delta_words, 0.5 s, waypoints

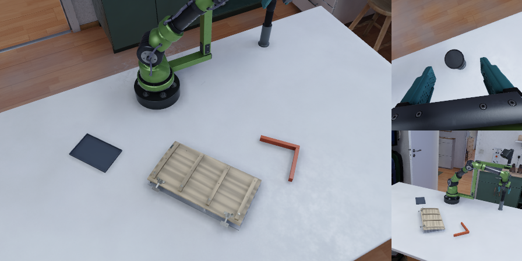R 295 751 1138, -14 87 47, 96 0 28, 79. Camera 967, 0 81 59, 100 0 0

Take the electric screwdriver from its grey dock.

R left 9 down 63 away 26 tipnear 14 ccw 3 tipright 4 close 28
